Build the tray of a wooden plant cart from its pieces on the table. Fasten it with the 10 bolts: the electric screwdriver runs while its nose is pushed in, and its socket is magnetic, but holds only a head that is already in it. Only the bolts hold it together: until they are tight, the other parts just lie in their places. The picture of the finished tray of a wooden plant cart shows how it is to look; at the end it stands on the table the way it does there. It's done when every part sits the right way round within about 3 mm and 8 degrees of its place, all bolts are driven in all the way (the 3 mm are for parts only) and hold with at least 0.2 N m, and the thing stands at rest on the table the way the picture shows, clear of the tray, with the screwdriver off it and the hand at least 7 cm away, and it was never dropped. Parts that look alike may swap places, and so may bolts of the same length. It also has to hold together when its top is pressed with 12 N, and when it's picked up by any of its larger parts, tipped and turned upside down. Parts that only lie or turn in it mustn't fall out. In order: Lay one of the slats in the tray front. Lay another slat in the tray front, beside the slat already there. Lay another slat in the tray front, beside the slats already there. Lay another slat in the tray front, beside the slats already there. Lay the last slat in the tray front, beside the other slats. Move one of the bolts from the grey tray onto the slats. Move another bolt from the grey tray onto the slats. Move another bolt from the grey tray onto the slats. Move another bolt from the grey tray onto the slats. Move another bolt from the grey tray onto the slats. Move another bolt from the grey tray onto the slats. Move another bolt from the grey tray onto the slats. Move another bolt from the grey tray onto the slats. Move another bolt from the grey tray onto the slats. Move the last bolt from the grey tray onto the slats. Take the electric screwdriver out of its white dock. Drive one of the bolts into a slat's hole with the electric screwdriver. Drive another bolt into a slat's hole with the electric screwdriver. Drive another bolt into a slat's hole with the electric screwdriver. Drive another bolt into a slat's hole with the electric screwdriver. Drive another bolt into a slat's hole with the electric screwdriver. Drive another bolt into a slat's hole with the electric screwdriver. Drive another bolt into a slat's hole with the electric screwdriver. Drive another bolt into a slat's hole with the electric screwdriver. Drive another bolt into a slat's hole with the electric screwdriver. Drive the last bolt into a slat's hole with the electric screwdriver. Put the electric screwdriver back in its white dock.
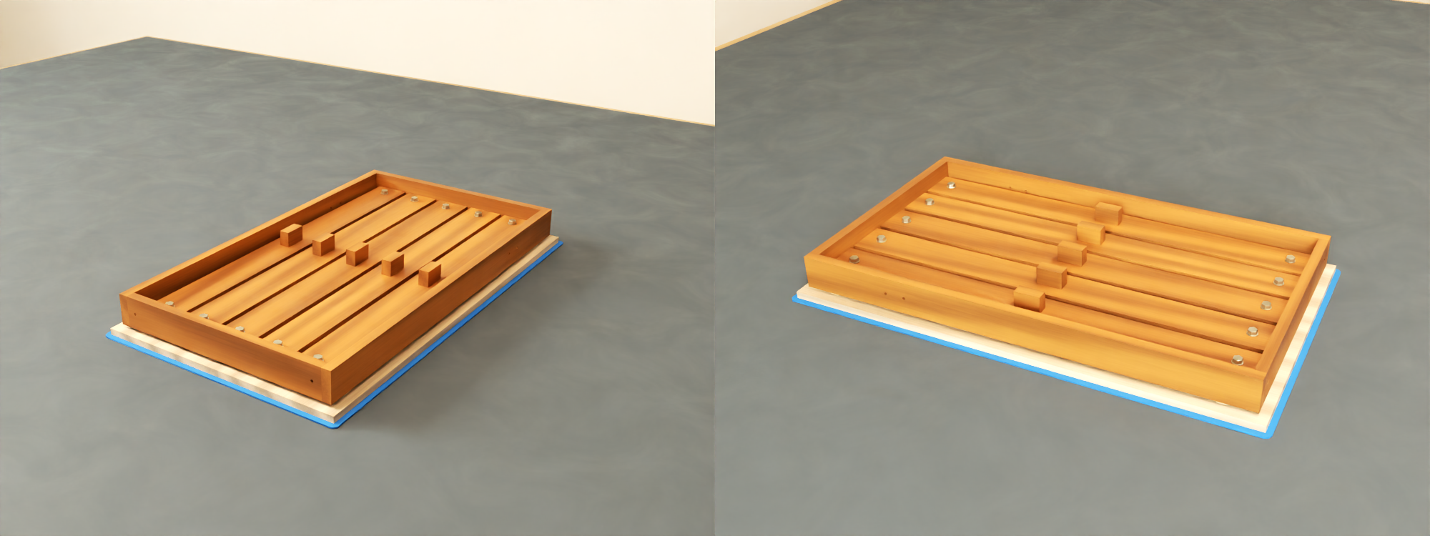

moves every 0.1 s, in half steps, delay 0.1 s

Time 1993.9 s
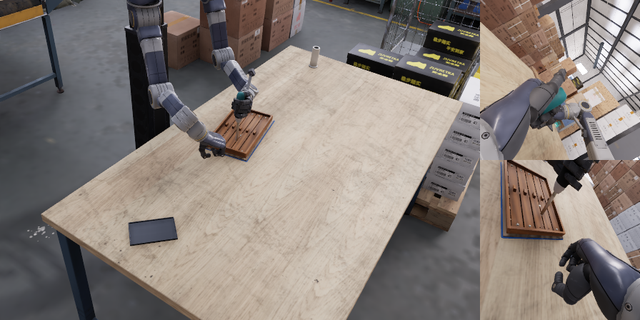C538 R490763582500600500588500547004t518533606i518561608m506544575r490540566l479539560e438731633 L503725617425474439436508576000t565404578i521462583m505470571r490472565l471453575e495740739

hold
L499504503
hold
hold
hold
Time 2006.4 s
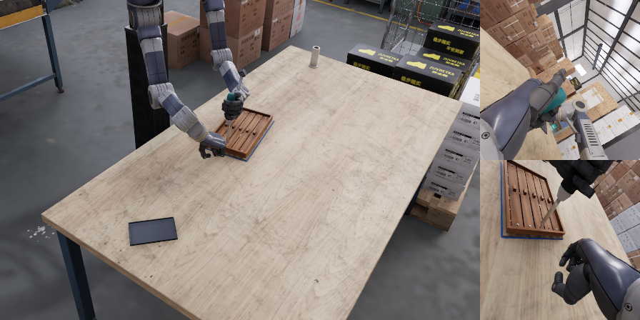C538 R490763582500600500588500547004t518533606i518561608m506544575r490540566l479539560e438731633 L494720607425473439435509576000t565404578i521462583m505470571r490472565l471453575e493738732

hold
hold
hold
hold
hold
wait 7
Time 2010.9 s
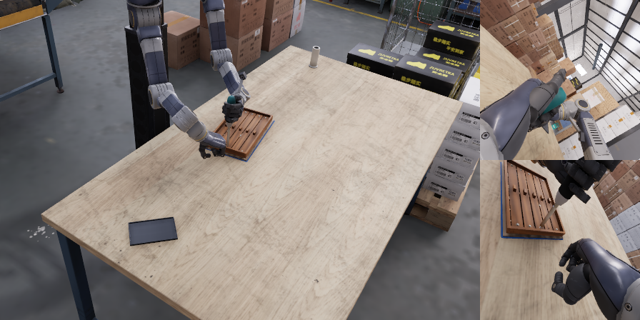C538 R490763582500600500588500547004t518533606i518561608m506544575r490540566l479539560e438731633 L495723606425473439435509576000t565403578i521462583m505470571r490472565l471453575e493737731

hold
hold
hold
hold
hold
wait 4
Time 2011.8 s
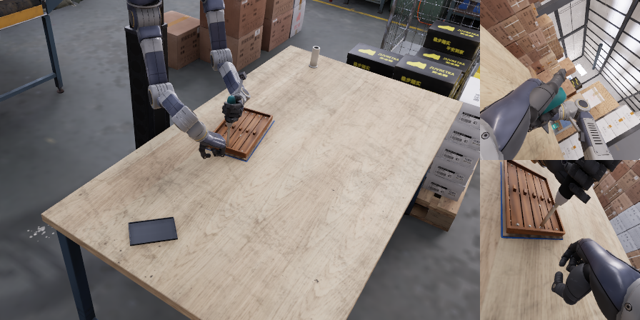C538 R490763582500600500588500547004t518533606i518561608m506544575r490540566l479539560e438731633 L495723606425473439435509576000t565403578i521462583m505470571r490472565l471453575e493737731

hold
hold
hold
hold
hold
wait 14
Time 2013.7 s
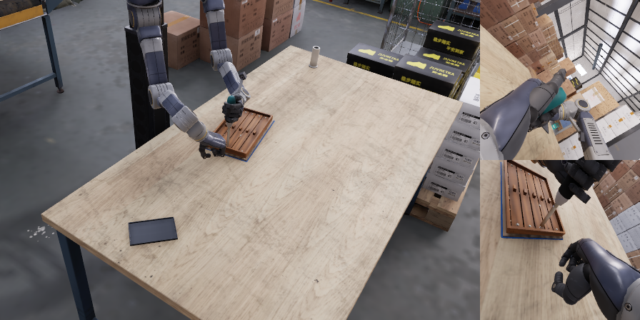C538 R490763582500600500588500547004t518533606i518561608m506544575r490540566l479539560e438731633 L495723606425473439435509576000t565403578i521462583m505470571r490472565l471453575e493737731

hold
hold
hold
hold
hold
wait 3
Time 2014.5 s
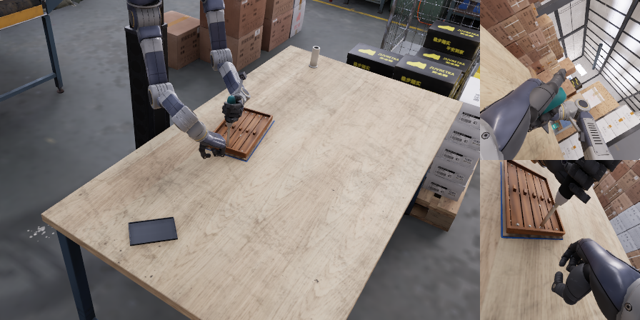C538 R490763582500600500588500547004t518533606i518561608m506544575r490540566l479539560e438731633 L495723606425473439435509576000t565403578i521462583m505470571r490472565l471453575e493737731

hold
hold
hold
hold
hold
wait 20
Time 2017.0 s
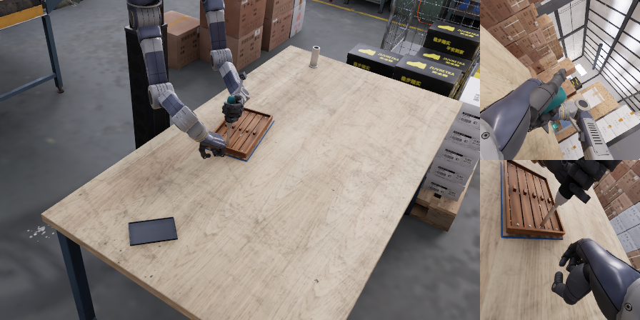C538 R490763582500600500588500547004t518533606i518561608m506544575r490540566l479539560e438731633 L495723606425473439435509576000t565403578i521462583m505470571r490472565l471453575e493737731

hold
hold
hold
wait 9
L498500504
L498504504
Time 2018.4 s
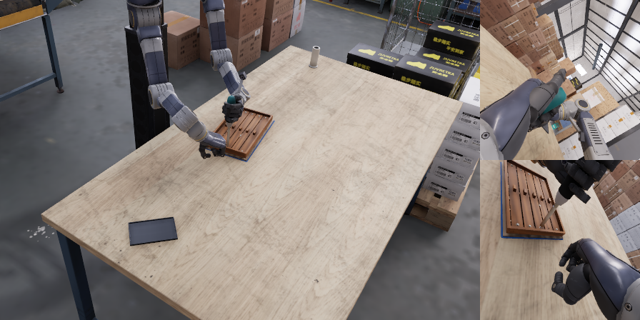C538 R490763582500600500588500547004t518533606i518561608m506544575r490540566l479539560e438731633 L495723606425473439435509576000t565403578i521462583m505470571r490472565l471453575e493737731

L499508503
L499506503
L498506501
L499508503
L499508503
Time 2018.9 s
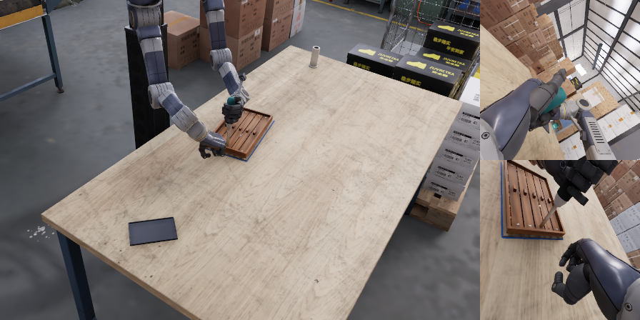C538 R490763582500600500588500547004t518533606i518561608m506544575r490540566l479539560e438731633 L494724606425473439435509576000t565403578i521462583m505470571r490472565l471453575e492737731

L499510503
hold
hold
hold
hold
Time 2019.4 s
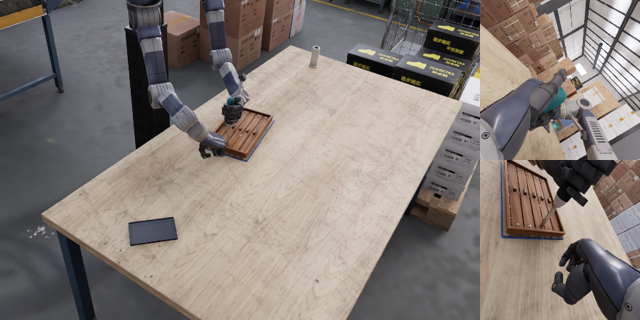C538 R490763582500600500588500547004t518533606i518561608m506544575r490540566l479539560e438731633 L494725606425474439435510576000t565404578i521462583m505470571r490472565l471453575e492737730

hold
hold
hold
L500508504
hold
